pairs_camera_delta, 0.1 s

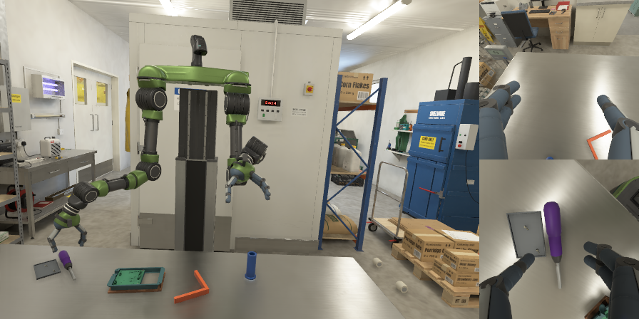R -720 361 1088, -9 98 20, 71 -8 70, 75, tips 0 -47 146, 12 45 147, -12 46 147. L 28 125 874, 15 73 -66, -99 10 -11, 118, tips 0 68 145, 12 -67 146, -12 -67 147. Base. Camera 1433, 6 -98 -17

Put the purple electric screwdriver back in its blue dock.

R: position x=+1 y=+0 z=+0 rotation rx=+0.0 ry=+0.0 rz=+0.2 grip=+1 thumb thumb_x=+0 thumb_y=-1 thumb_z=+0 index index_x=+0 index_y=+0 index_z=+0 middle middle_x=+0 middle_y=+1 middle_z=+0 | L: position x=+2 y=+1 z=+0 rotation rx=+0.0 ry=+0.0 rz=+0.1 grip=-1 thumb thumb_x=+0 thumb_y=+0 thumb_z=+0 index index_x=+0 index_y=+1 index_z=+0 middle middle_x=+0 middle_y=+1 middle_z=+0 | base forward=+0 left=-20 turn_left=-0.1
